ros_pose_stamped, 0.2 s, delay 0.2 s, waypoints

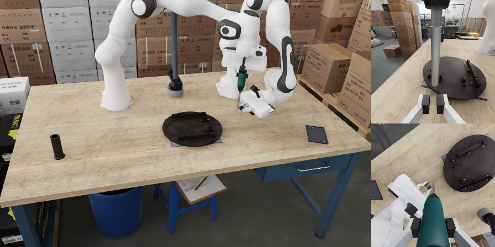R 461 203 328, 0 0 -100, -48 -87 -1, 36. L 459 234 141, 16 -97 -18, -99 -16 0, 10. Camera 1710 -426 961, -80 23 -56, 26 97 4
right_pose: {position: {x: 0.4608, y: 0.2033, z: 0.3277}, orientation: {x: -0.968, y: 0.250, z: -0.001, w: 0.003}}
right_gripper: {position: 0.0364}
left_pose: {position: {x: 0.4589, y: 0.2338, z: 0.1414}, orientation: {x: 0.586, y: -0.497, z: 0.488, w: 0.413}}
left_gripper: {position: 0.0101}

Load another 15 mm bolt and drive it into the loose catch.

right_pose: {position: {x: 0.4561, y: 0.1671, z: 0.3113}, orientation: {x: -0.997, y: 0.074, z: 0.004, w: 0.005}}
right_gripper: {position: 0.0266}
left_pose: {position: {x: 0.4813, y: 0.3196, z: 0.1312}, orientation: {x: 0.643, y: -0.570, z: 0.389, w: 0.332}}
